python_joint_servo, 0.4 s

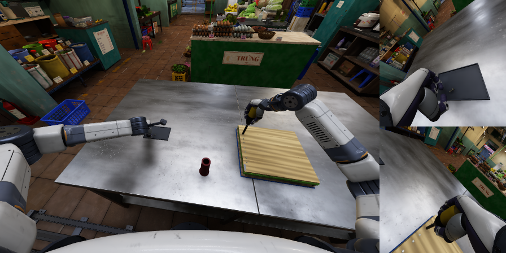R joints 39 54 -27 108 59 -76 18, 570 -294 167, 1 7 -100, 97 26 2, 27, tips 16 24 124, 24 65 125, 6 67 125, -10 43 56, -22 42 51. L joints 75 47 -100 104 33 -68 92, 583 228 25, 4 1 -100, -95 -30 -4, 3, tips 17 -34 107, 18 -60 108, 7 -43 74, -10 -41 66, -22 -39 59. Torso joints 648. Base. Head 0 48. Camera 128 1 598, 67 0 -74, 0 -100 0
right.servo_j([0.678, 0.944, -0.476, 1.878, 1.027, -1.323, 0.321])
right.gripper.move(0.027)
right.move_thumb(0.016, 0.024, 0.124)
right.move_index(0.024, 0.065, 0.125)
right.move_middle(0.006, 0.067, 0.125)
right.move_ring(-0.010, 0.043, 0.056)
right.move_little(-0.022, 0.042, 0.051)
left.servo_j([1.304, 0.824, -1.750, 1.812, 0.569, -1.192, 1.613])
left.gripper.move(0.003)
left.move_thumb(0.017, -0.034, 0.107)
left.move_index(0.018, -0.060, 0.108)
left.move_middle(0.007, -0.043, 0.074)
left.move_ring(-0.010, -0.041, 0.066)
left.move_little(-0.022, -0.039, 0.059)
torso.move(0.648)
base.move(0.000, 0.000, 0.000)
head.move(0.001, 0.837)

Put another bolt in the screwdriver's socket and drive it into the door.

right.servo_j([0.670, 0.943, -0.479, 1.873, 1.024, -1.315, 0.319])
right.gripper.move(0.012)
right.move_thumb(0.018, 0.053, 0.114)
right.move_index(0.022, 0.052, 0.121)
right.move_middle(0.006, 0.054, 0.120)
right.move_ring(-0.010, 0.044, 0.056)
right.move_little(-0.021, 0.041, 0.052)
left.servo_j([1.304, 0.822, -1.750, 1.809, 0.571, -1.191, 1.612])
left.move_middle(0.006, -0.043, 0.073)
left.move_little(-0.021, -0.039, 0.059)
